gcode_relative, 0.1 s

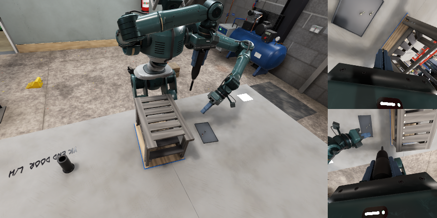R 391 10 414, 0 0 -100, 0 -100 0, 37. L 460 85 143, 1 -62 -78, 29 -75 60, 2. Base. Camera 914 -435 735, -63 36 -69, 41 90 10

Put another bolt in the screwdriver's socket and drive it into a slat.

T1 G91 G1 X0.3 Y0.2 Z-0.5 A0.0 B0.0 C0.0 S0.5
T2 G91 G1 X-7.3 Y-1.2 Z8.4 A-3.5 B-6.5 C-6.1 S0.0
